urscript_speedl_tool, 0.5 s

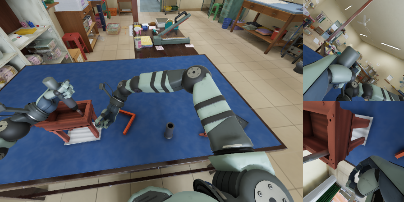R -227 437 251, -48 -8 -87, -18 98 2, 0, tips 15 34 90, 16 43 91, 5 37 56, -8 35 50. L -254 265 297, 97 -20 15, 17 7 -98, 0, tips 30 -55 86, 17 -30 59, 4 -30 59, -8 -27 54. Base. Head -23 48. Camera 1360, 0 74 67, 100 0 0

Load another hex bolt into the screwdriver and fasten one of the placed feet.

speedl(in_tool([0.000, 0.000, 0.000, 0.00, 0.00, 0.00]), a=5) # right
rq_move(255) # right
set_thumb([0.000, 0.000, 0.000]) # right
set_index([0.000, 0.000, 0.000]) # right
set_middle([0.000, 0.000, 0.000]) # right
set_ring([0.000, 0.000, 0.000]) # right
speedl(in_tool([0.027, 0.000, -0.093, 0.04, 0.52, 0.00]), a=5) # left
rq_move(255) # left
set_thumb([0.000, 0.000, 0.000]) # left
set_index([-0.002, 0.000, 0.000]) # left
set_middle([0.001, 0.002, -0.002]) # left
set_ring([0.003, 0.000, 0.000]) # left
set_base([0.000, 0.000, 0.000])
set_head([0.00, 0.00])
